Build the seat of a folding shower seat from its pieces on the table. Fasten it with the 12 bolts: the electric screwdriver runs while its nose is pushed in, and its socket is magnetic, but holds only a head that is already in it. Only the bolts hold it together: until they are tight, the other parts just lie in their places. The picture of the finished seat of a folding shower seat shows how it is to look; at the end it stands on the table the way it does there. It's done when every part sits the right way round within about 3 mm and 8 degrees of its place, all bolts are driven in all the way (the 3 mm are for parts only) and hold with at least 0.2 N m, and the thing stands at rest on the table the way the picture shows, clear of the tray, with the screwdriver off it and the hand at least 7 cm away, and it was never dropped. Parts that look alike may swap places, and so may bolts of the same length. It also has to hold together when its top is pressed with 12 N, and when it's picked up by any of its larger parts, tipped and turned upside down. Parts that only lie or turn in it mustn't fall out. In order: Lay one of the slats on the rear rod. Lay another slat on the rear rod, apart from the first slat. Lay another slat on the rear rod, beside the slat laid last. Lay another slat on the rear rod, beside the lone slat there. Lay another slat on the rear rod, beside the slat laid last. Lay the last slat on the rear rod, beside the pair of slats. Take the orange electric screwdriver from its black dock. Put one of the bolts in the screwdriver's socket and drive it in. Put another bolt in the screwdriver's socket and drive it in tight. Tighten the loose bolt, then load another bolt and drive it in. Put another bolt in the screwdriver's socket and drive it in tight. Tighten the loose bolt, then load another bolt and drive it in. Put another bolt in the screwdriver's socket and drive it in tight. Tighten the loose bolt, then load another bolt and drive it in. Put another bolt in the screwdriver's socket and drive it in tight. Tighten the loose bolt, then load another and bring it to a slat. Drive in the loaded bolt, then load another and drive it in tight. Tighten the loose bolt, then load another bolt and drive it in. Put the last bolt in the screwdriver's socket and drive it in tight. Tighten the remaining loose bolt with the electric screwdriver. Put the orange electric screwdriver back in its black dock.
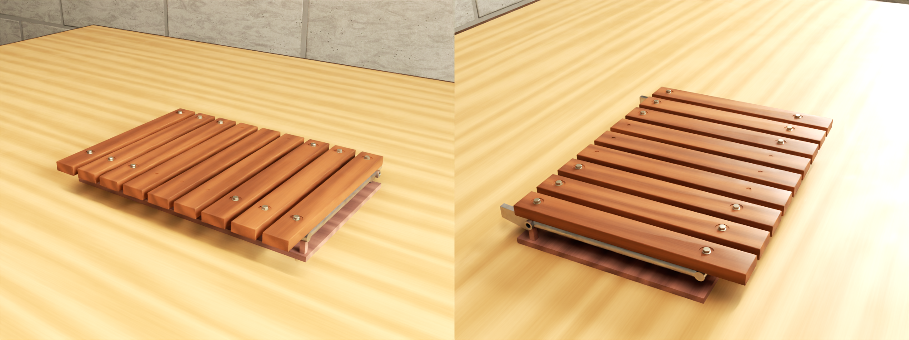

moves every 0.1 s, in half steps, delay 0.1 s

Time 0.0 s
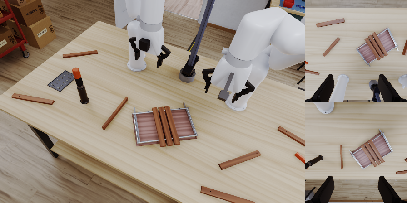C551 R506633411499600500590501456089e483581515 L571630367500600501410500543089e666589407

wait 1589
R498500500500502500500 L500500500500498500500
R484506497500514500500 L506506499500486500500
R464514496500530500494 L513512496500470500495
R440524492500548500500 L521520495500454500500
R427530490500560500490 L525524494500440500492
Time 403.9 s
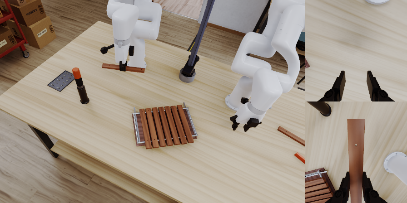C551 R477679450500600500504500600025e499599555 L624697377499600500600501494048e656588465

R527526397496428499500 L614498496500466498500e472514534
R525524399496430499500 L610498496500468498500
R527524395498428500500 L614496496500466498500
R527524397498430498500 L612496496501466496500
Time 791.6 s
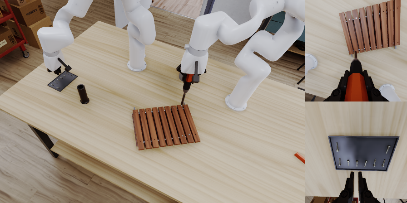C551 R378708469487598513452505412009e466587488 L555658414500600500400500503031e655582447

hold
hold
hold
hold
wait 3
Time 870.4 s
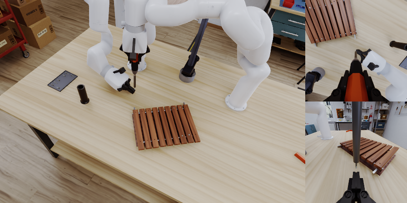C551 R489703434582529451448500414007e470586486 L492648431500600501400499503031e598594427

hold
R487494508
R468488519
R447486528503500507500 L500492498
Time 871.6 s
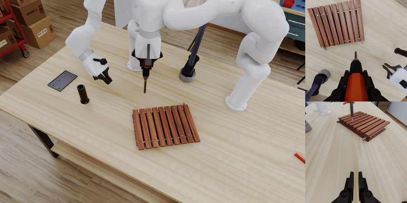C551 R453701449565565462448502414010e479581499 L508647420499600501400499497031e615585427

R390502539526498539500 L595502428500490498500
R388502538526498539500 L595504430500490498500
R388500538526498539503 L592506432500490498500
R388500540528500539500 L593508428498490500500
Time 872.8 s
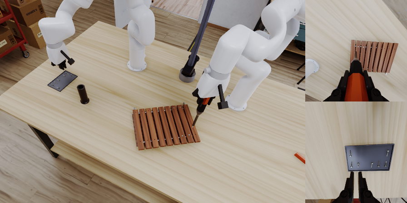C551 R385701473494599510447505415009e472583496 L566652376498600502403499474031e650581442

R489542504 L514526490
R500532500 L502524500
L498512500
L498500500
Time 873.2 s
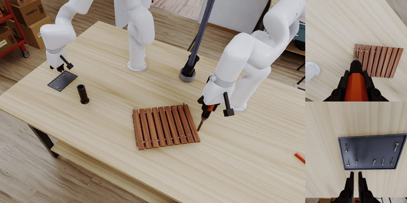C551 R381708474489599513447505415009e467585492 L570657374499600501404500473031e651581443

hold
hold
hold
hold
hold
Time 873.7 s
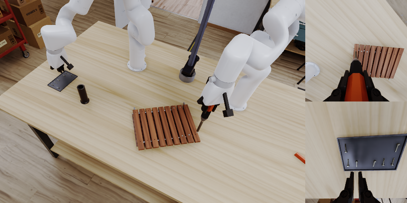C551 R381708474489598513447505415009e467585492 L570658374499600501404500473031e650581443

hold
hold
hold
hold
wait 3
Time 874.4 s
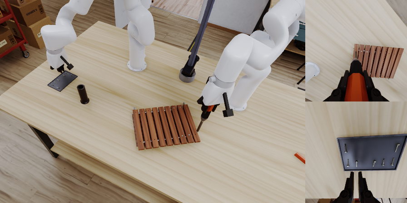C551 R381708474489598513447505415009e467585492 L570657374499600501404500473031e650581443

hold
hold
hold
hold
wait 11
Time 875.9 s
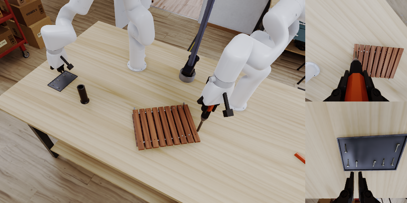C551 R381708474489598513447505415009e467585492 L570657374499600501404500473031e650581443

hold
hold
hold
hold
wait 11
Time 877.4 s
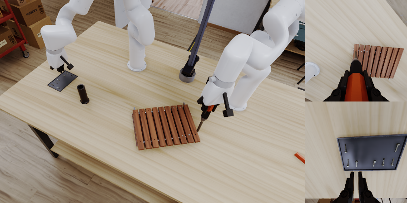C551 R381708474489598513447505415009e467585492 L570657374499600501404500473031e650581443

hold
hold
hold
hold
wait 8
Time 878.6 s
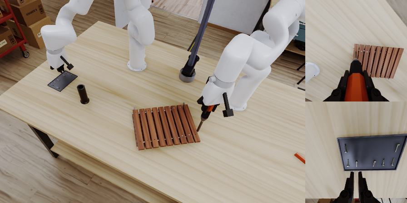C551 R381708474489598513447505415009e467585492 L570657374499600501404500473031e650581443

hold
hold
hold
hold
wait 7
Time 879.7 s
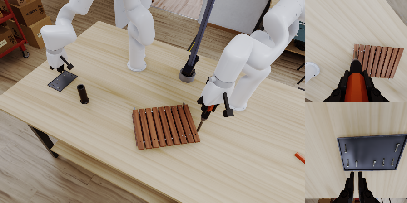C551 R381708474489598513447505415009e467585492 L570657374499600501404500473031e650581443

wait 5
L500502500
L500504500
L500504500
L498504500
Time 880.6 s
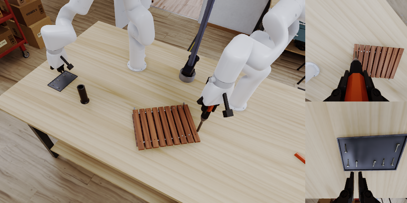C551 R381708474489598513447505415009e467585492 L570658374499600501404500473031e650581443

L500504502
L500506502
L498504500
L500504500
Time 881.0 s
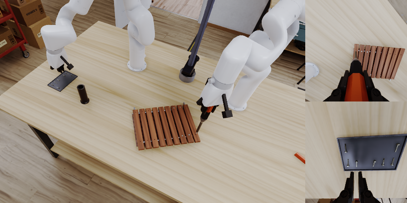C551 R381708474489598513447505415009e467585492 L570659374499600501404499473031e650581442

L500504500
L500504500
L498504500
L500504500
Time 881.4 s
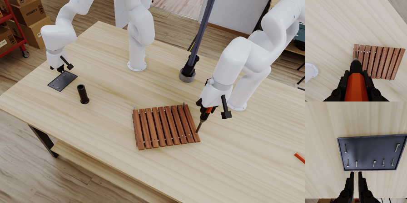C551 R381708474489598513447505415009e467585492 L570661374499600501404500473031e650580442

L498504500
L500504500
hold
hold
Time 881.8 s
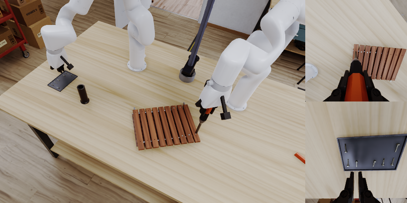C551 R381708474489598513447505415009e467585492 L570662374499600501404500473031e650580442

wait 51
L500500500
L500502500
L500504502
L502504502
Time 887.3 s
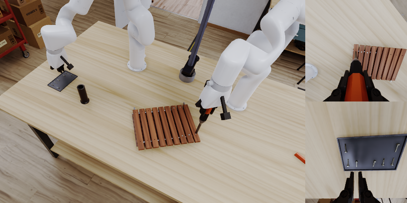C551 R381708474489598513447505415009e467585492 L570662374499600501404500473031e650580442

L502504502
L502504500
hold
L500504500
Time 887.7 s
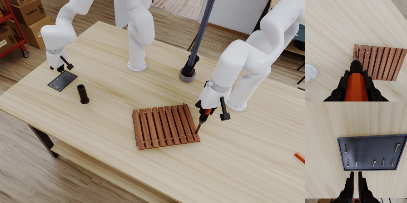C551 R381708474489598513447505415009e467585492 L570664374499600501404499473031e650580442

L500504500
L502504502
L502506502
hold
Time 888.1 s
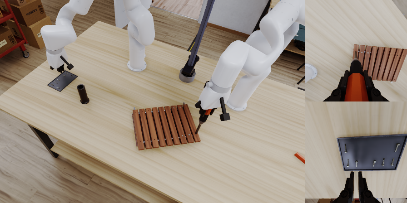C551 R381708474489598513447505415009e467585492 L570664374499600501404499473031e650580442

hold
hold
hold
Le505500493
hold
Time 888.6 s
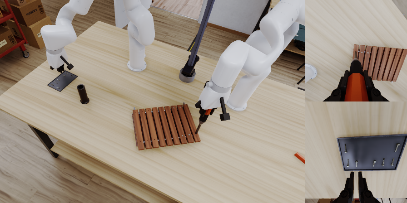C551 R381708474489598513447505415009e467585492 L570664374499600501404499473031e650580442

hold
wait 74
L502508502
L502512502
L502514502
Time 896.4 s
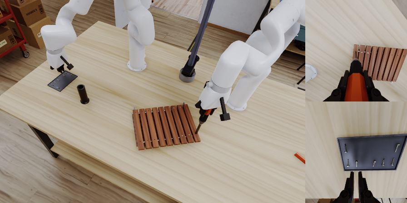C551 R381708474489598513447505415009e467585492 L570665374499600501404499473031e650580441

hold
L502512502
hold
L502512502
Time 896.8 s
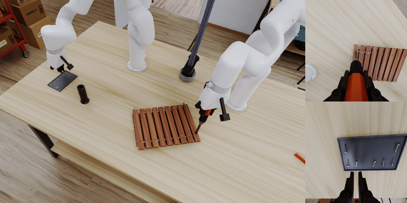C551 R381708474489598513447505415009e467585492 L570665374499600501404499473031e650580441

L502512500
R500510500500498500500 L500512500
R500524500500496500500 L500512500
R502532500500494498500
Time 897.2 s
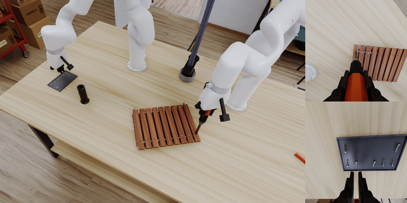C551 R381710474488598513448505415009e466586491 L570665374499600501404500473031e650580441

R502526500 L502512502
R498514500
R500510498
R498508498
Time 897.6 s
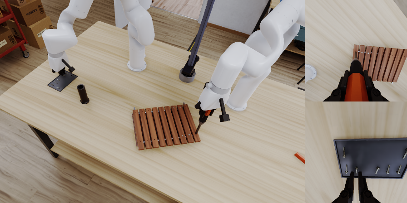C551 R381714474489599513450506414009e464587490 L570665374499600501404500473031e650580441

R498508500
R500508500 L502508502
R500508500 L500502500
L500498500
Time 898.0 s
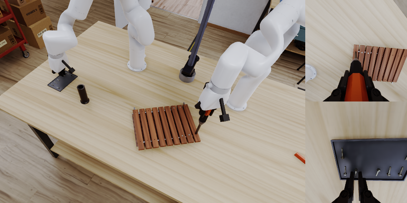C551 R381716474489599513450505414009e462588489 L570665374499600501404500473031e650580441

R500506500500500500491 L498494500
L500492500
L500490502
L500488500
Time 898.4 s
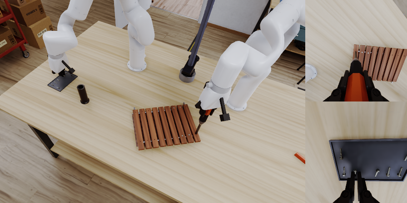C551 R381716474488599512450505414002e462588489 L570664374499600501404499473031e650580441

R503504505
L500496500
hold
hold
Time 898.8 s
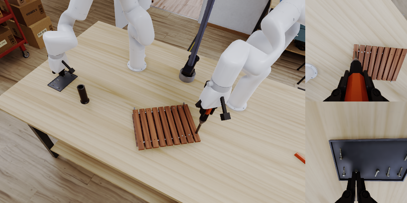C551 R381716474488599512450505414002e462588489 L570663374499600501404500473031e650580441

hold
hold
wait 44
R502490502 L493494503
R502468502 L486486510
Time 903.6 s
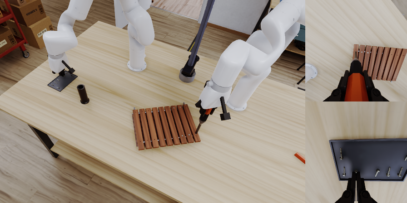C551 R381716474488599512450505414002e462588489 L570663374499600501404500473031e650580441

R511456494497500495500 L467482527500504500500
R531462487492500489500 L447482542500506500500
R562478478487500480500 L428480555500508500500
R588488468481502470500 L419476560500510500500
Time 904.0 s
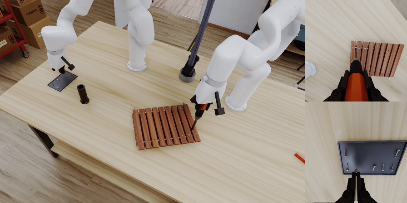C551 R385709472494599509450504413002e469584494 L561660381499600501403500476031e648580440

R608496461478502464500 L412476565500510502500
R610498461476502462500 L414482565500510500500
R608496459474502461500 L416484565500510500500
R608494457472502459500 L412484567500510500500
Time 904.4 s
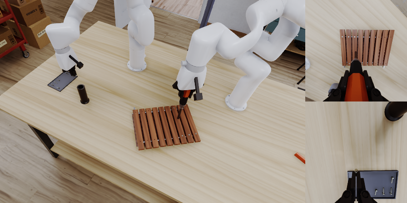C551 R407707465518598493450503414002e475582497 L543656393500600501401500483031e639580435

R608492457474502459500 L412482567500510502500
R610494459474502459500 L417482563500510502500
R614492458474500459500 L415480563500510502500
R614494458474502459500 L412482567500510500500
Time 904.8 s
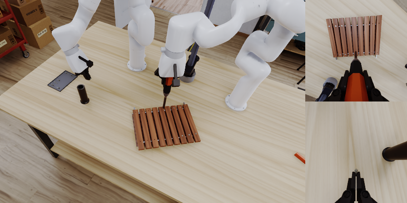C551 R427706457541589478449502414002e477581498 L527653405499600501401499489031e631580432

R612494460474502459500 L415484561500510500500
R614494460474502459500 L415480563502510500500
R616492460474502459500 L414476565502510502500
R614492460474502461500 L417474563500510502500
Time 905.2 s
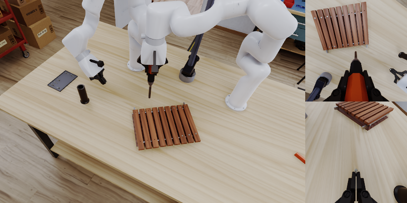C551 R454705448566565462449501414002e476582497 L507649420500600501400500497031e612586427

R610492459476502462500 L428480555500508502500
R608492459476502460500 L442488543500506500500
R598496461479500466500 L463502526
R578498468484502477500 L484516512
